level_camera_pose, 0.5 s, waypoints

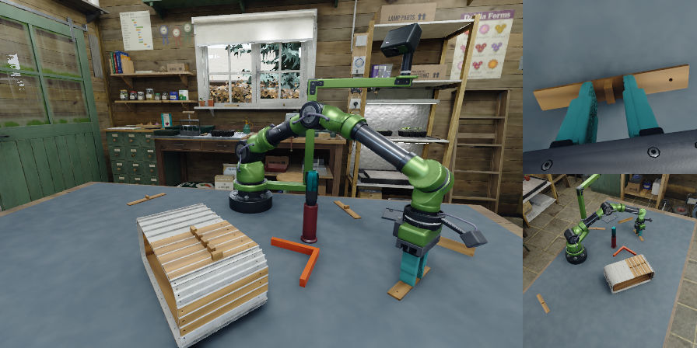R 328 348 450, 0 100 0, -79 0 -61, 30. Camera 366, 0 26 97, 100 0 0
R582587363500600500421500439030

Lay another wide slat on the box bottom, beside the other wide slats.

R582586363500600500421500439000
